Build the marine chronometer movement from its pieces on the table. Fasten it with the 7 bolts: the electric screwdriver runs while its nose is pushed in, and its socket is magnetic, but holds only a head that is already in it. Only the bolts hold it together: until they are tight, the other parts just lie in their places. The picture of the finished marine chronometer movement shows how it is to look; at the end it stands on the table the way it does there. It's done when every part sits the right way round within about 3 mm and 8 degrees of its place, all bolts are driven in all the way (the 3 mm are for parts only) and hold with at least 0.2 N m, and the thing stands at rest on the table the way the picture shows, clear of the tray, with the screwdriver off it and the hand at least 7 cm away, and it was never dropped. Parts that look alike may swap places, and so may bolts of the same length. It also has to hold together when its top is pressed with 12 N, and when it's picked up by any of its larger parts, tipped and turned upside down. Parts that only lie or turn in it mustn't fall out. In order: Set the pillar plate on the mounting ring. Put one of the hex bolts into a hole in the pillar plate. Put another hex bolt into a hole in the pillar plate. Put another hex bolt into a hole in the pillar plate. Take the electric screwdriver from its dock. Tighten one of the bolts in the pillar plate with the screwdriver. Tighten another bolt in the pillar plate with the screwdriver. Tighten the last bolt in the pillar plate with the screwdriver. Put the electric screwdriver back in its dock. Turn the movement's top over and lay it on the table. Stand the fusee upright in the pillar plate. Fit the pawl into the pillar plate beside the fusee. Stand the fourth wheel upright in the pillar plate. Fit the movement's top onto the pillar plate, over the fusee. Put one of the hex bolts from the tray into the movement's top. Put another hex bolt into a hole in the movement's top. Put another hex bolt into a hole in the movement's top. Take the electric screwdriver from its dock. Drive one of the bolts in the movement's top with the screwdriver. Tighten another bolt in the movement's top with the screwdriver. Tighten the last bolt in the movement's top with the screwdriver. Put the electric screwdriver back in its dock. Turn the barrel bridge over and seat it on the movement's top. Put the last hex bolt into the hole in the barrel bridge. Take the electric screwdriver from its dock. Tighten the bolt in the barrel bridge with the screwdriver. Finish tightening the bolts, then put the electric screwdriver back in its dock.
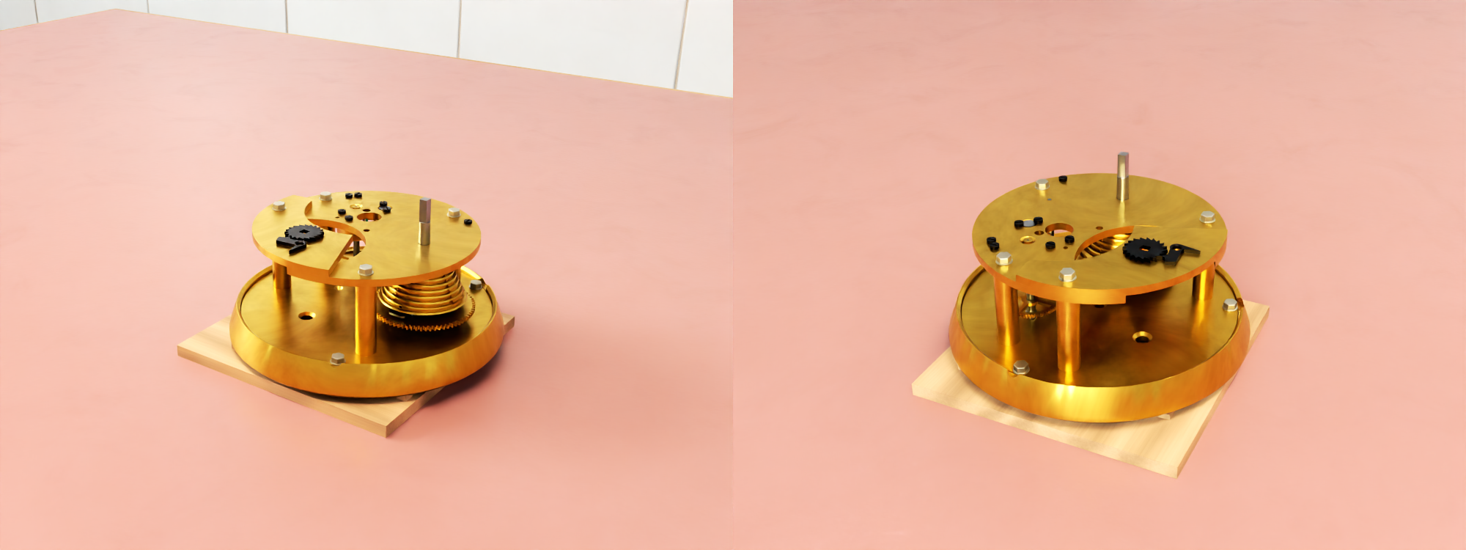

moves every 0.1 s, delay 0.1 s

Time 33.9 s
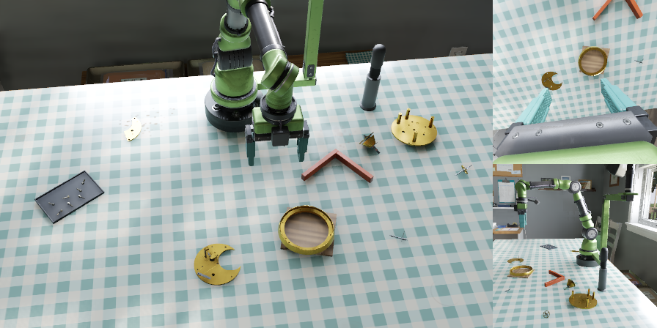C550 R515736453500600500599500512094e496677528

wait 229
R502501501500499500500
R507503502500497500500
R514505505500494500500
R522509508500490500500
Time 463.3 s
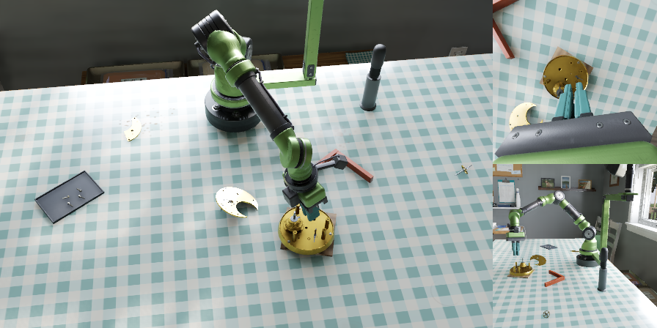C550 R536776445520598505545495411008e483694503

R501502500502518504500
R500503501502517504500
R500503501502517504500
R501503501502518504500
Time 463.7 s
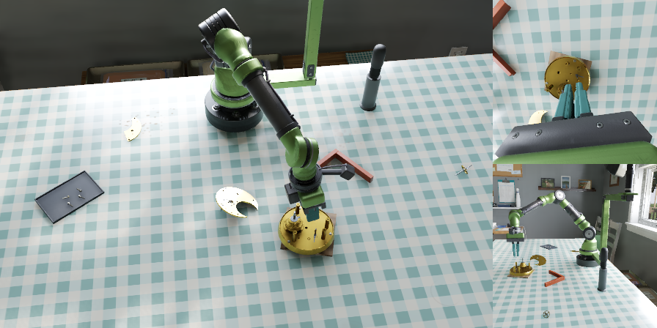C550 R536777446516599504523500403008e486693503

R501503501502518504500
R500503501501518504500
R500503501501518504500
R501504500501518503500
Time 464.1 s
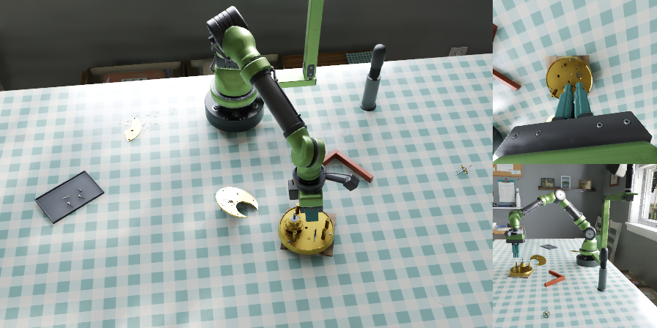C550 R536779446511599502495503400008e490692504

R501505500501518503500e505501499
R501505500500518504500
R500506501500518504500
R501507501500518503500
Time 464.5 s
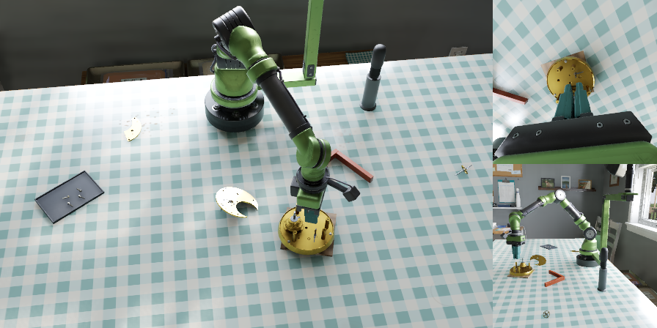C550 R537781446505600501465503406008e494692504

R501508501500517503500
R501507500500514503500
R500505500500511502500
R500504500500508501500
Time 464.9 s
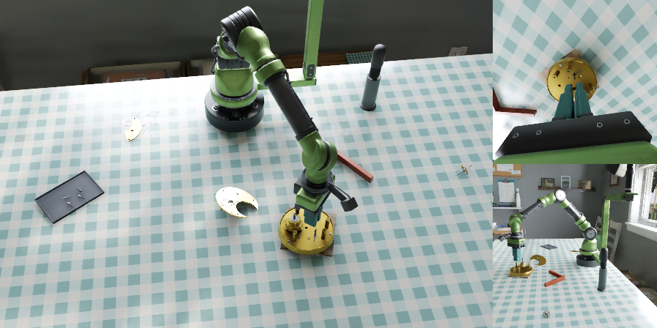C550 R537784446501600500445501416008e497692504

R501503500500504501500
R500501500
hold
hold
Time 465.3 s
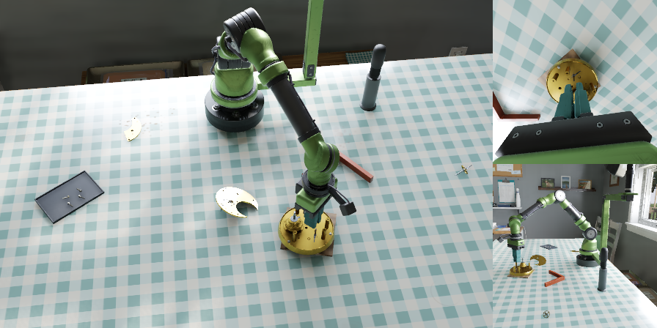C550 R537785446500600500439500421008e498693504

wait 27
R500501500
R501502500500501500500
R501504500501502500500
R501506500502502500500
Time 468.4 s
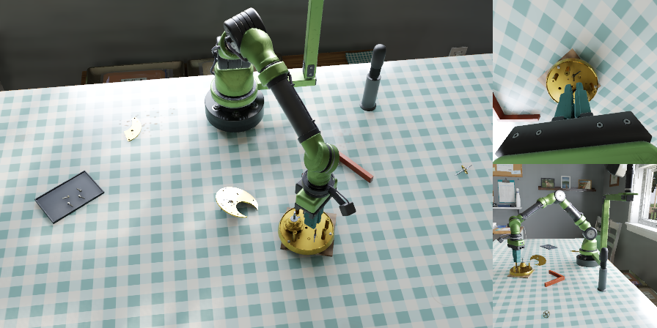C550 R537786446500600501438500421008e499693504

R500508500502502500500
R500510500502501500500
R501510500501501500500
R501508500
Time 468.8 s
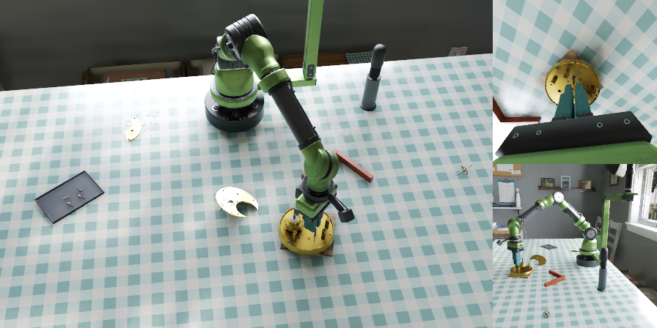C550 R537789446500600504437503423008e499695502

R500506500
R500504500
R500503500
hold
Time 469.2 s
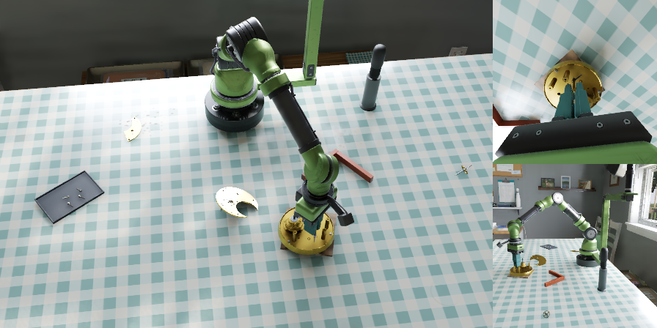C550 R538792446500600503436502423008e499696501

hold
R500500500500500500492
hold
hold
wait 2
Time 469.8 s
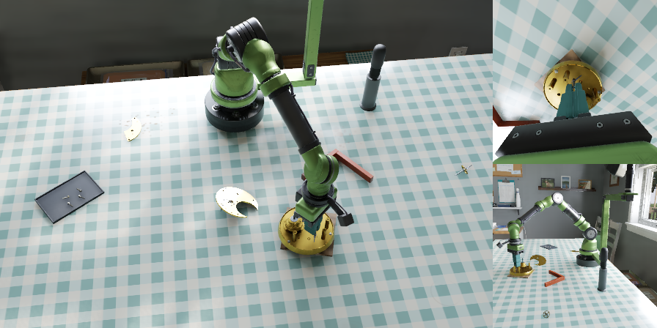C550 R537792446500600503436502423002e500696501

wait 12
R500500500499500500500
R500500500498500500500
R500500501498500500500
hold
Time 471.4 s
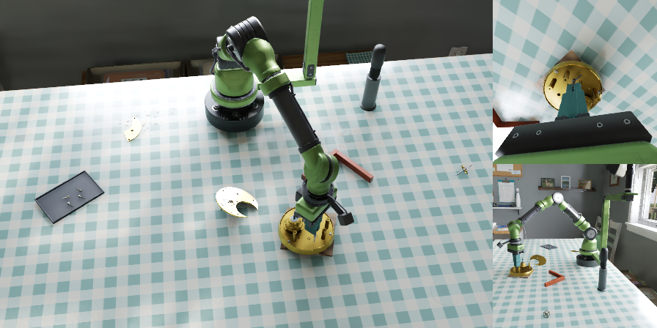C550 R537792446500600502436501423002e500696501

R500499500499500500500
hold
R500498500
R500495500
